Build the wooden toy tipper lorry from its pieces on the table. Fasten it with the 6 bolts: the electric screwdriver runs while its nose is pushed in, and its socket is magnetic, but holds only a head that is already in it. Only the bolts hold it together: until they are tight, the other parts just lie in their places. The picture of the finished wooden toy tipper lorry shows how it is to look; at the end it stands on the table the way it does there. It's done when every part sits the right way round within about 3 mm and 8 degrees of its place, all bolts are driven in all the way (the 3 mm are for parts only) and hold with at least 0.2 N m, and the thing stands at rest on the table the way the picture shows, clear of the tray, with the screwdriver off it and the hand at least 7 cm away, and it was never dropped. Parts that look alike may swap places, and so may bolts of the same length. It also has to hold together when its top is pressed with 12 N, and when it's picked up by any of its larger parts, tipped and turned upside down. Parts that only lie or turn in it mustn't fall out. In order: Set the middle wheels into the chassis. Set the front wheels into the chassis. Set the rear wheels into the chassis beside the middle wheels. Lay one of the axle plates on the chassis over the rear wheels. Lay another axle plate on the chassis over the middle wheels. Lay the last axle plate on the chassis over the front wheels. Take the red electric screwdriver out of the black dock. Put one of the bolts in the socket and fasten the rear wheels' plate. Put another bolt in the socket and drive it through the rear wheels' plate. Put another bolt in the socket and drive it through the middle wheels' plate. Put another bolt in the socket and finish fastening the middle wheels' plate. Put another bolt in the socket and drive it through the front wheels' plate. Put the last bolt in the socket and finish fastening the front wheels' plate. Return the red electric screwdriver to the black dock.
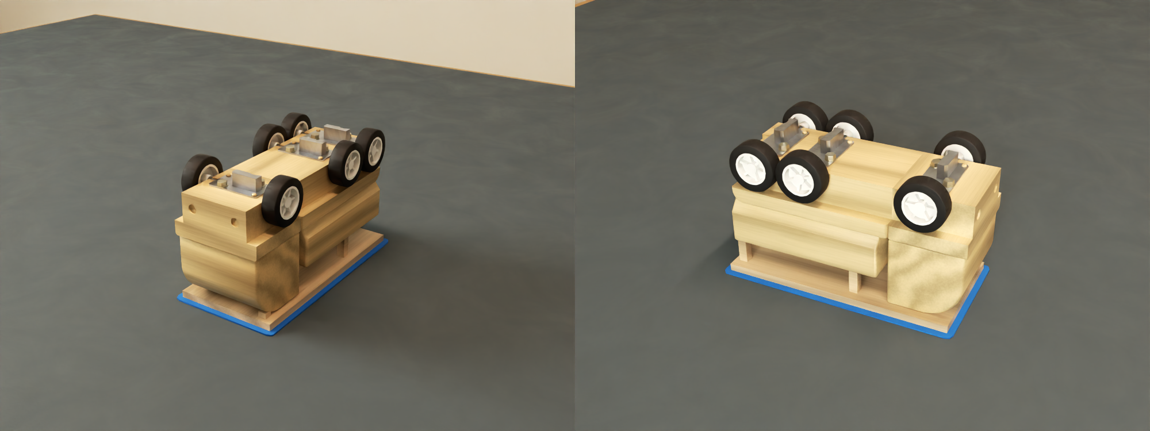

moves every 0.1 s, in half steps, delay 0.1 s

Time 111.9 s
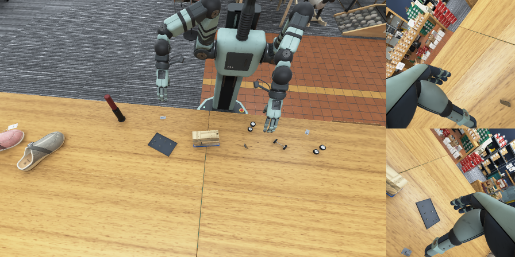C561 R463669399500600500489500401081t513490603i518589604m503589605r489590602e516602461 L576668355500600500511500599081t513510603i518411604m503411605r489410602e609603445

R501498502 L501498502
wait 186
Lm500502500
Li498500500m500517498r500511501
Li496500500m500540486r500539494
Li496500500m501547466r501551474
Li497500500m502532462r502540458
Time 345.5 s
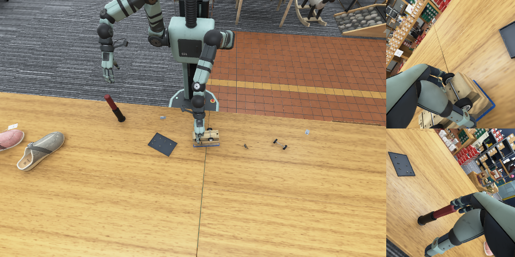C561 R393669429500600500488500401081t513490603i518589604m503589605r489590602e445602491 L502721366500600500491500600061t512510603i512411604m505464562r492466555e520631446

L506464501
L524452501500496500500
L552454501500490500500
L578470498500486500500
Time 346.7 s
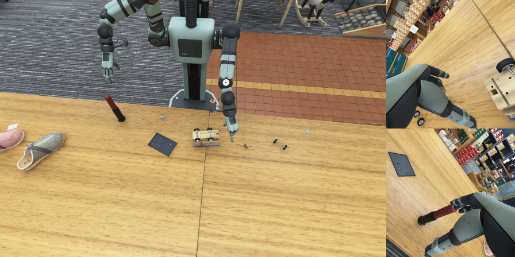C561 R393669429500600500488500401081t513490603i518589604m503589605r489590602e445602491 L545712363500600501464499593061t512510603i512411604m505464562r492466555e540623447

L596510494499482498500
L597514496500482500500
L594514495500482500500
L594514495500482500500
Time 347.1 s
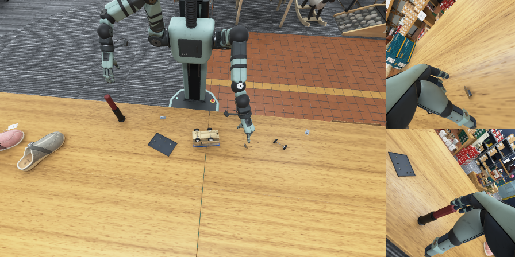C561 R393669429500600500488500401081t513490603i518589604m503589605r489590602e445602491 L566714362500600501451499587061t512510603i512411604m505464562r492466555e549626444

L594516495500482500500
L596516494499482498500
L596516494499482498500
L594514495500482500500
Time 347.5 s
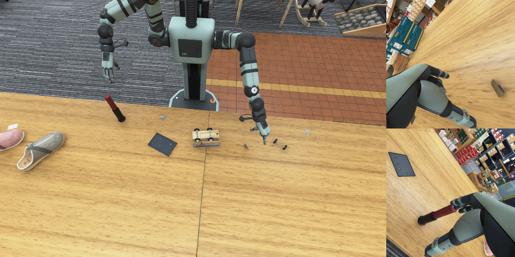C561 R393669429500600500488500401081t513490603i518589604m503589605r489590602e445602491 L587718361500600500440500580061t512510603i512411604m505464562r492466555e557632441

L594512495500482500500
L591512495498482501500
L591514495499482498500
L583516497499484498500
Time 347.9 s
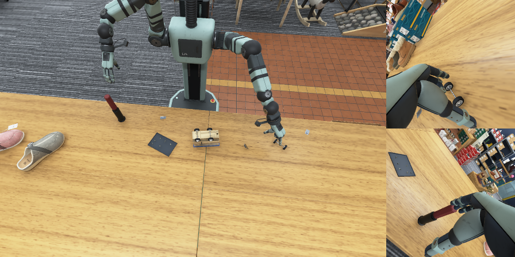C561 R393669429500600500488500401081t513490603i518589604m503589605r489590602e445602491 L607721359499600500429499571061t512510603i512411604m505464562r492466555e566640439

L570516497499486498500
L548520499500490500500
L523528500
L507524502
